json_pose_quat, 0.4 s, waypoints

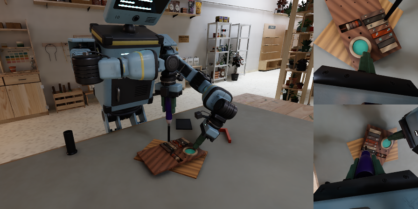R 425 4 199, -2 2 -100, 90 43 -1, 34. L 533 72 44, -34 -41 -84, -76 64 -1, 0. Base. Camera 1022 -445 472, -80 51 -31, 55 83 -3
{"right": {"position": [0.425, 0.004, 0.199], "rotation": [0.012, -0.534, -0.846, -0.004], "gripper": 0.034}, "left": {"position": [0.533, 0.072, 0.044], "rotation": [0.252, 0.404, -0.871, 0.120], "gripper": 0.000}, "base": [0.000, 0.000, 0.000]}

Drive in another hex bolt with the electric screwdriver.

{"right": {"position": [0.435, 0.009, 0.203], "rotation": [0.011, -0.627, -0.779, -0.005], "gripper": 0.020}, "left": {"position": [0.532, 0.074, 0.034], "rotation": [0.249, 0.408, -0.871, 0.113]}}
